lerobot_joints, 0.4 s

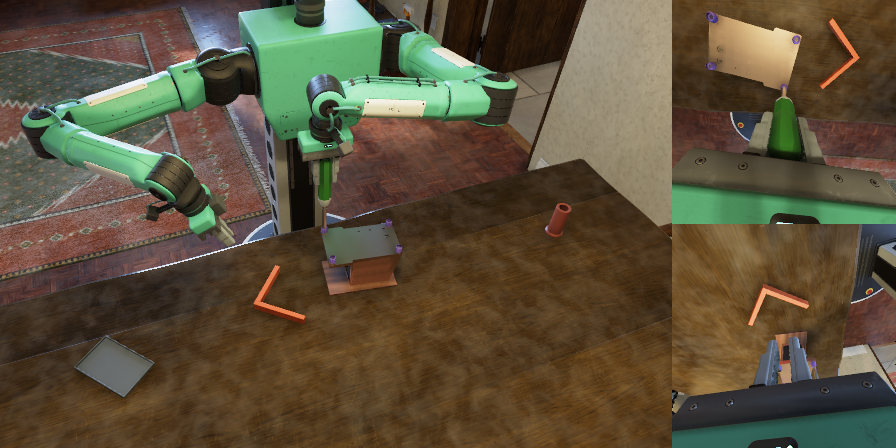R joints 69 81 -64 122 -72 78 -46, 455 -336 224, 4 42 -90, -100 9 0, 14. L joints 99 6 -81 105 101 -97 -84, 421 -96 301, -1 0 -100, -9 -100 0, 29. Torso joints 595. Camera 1303 -425 1096, -65 27 -71, 36 93 2
{"right_j1.pos": 68.9, "right_j2.pos": 80.9, "right_j3.pos": -63.7, "right_j4.pos": 121.5, "right_j5.pos": -72.2, "right_j6.pos": 78.4, "right_j7.pos": -45.9, "right_grip.pos": 13, "left_j1.pos": 98.9, "left_j2.pos": 5.6, "left_j3.pos": -80.8, "left_j4.pos": 104.6, "left_j5.pos": 101.1, "left_j6.pos": -97.2, "left_j7.pos": -84.5, "left_grip.pos": 26, "t1.pos": 594.5}

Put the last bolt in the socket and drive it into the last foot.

{"right_j1.pos": 68.9, "right_j2.pos": 80.9, "right_j3.pos": -63.7, "right_j4.pos": 121.5, "right_j5.pos": -72.2, "right_j6.pos": 78.5, "right_j7.pos": -45.9, "right_grip.pos": 13, "left_j1.pos": 98.7, "left_j2.pos": 6.0, "left_j3.pos": -80.8, "left_j4.pos": 104.5, "left_j5.pos": 101.0, "left_j6.pos": -97.1, "left_j7.pos": -85.0, "left_grip.pos": 1, "t1.pos": 594.4}
